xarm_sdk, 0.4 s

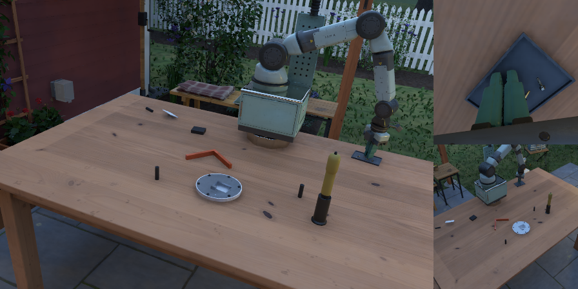R -55 427 17, -11 -5 -99, 75 65 -12, 6. Camera 1514 310 696, -84 -31 -44, -38 92 8
arm.set_servo_cartesian([-54.5, 427.0, 17.2, -173.3, -2.0, 130.6])
arm.set_gripper_position(56)

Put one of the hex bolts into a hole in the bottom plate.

arm.set_servo_cartesian([-52.0, 424.7, 36.3, -173.1, -1.7, 131.4])
arm.set_gripper_position(0)
